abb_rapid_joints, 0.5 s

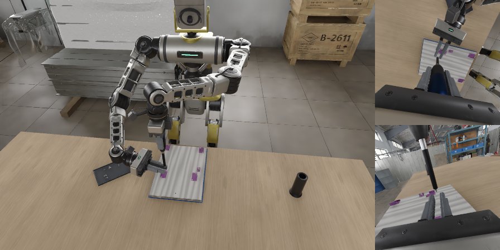R joints 38 25 -47 57 -46 62 -101, 525 -50 834, 13 98 -12, 99 -13 0, 13. L joints 91 -4 -81 50 -95 98 -33, 527 -41 985, 0 0 -100, -100 -4 0, 31. Torso joints 394. Base. Camera 1140 176 1590, -76 -15 -63, -17 99 -3
T_ROB_R: MoveAbsJ [38.5,25.0,-46.9,57.5,-46.4,61.8,-101.4], vmax, fine, tool0;
T_ROB_R: g_MoveTo 13.4;
T_ROB_L: MoveAbsJ [91.2,-4.4,-80.8,50.4,-95.2,97.8,-33.2], vmax, fine, tool0;
T_ROB_L: g_MoveTo 30.7;
Set_torso [393.7];
Set_base [0.0,0.0,0.0];

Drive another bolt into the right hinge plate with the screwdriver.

T_ROB_R: MoveAbsJ [38.1,30.1,-47.2,59.7,-45.5,63.3,-95.2], vmax, fine, tool0;
T_ROB_R: g_MoveTo 14.5;
T_ROB_L: MoveAbsJ [89.8,-3.1,-81.1,58.6,-95.1,97.6,-26.4], vmax, fine, tool0;
T_ROB_L: g_MoveTo 0.3;
Set_base [-0.1,0.0,0.0];
